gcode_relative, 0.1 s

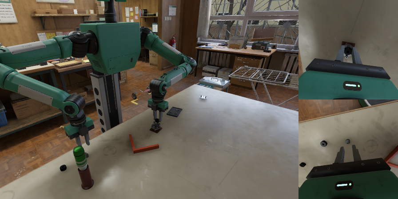R 377 -449 78, 1 0 -100, -1 100 0, 26. L 475 -38 62, 0 0 -100, 99 15 0, 25. Base. Camera 1014 -663 602, -62 64 -45, 72 69 -2

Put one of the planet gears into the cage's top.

T2 G91 G1 X-0.1 Y0.6 Z0.0 A0.0 B0.0 C0.0 S0.0
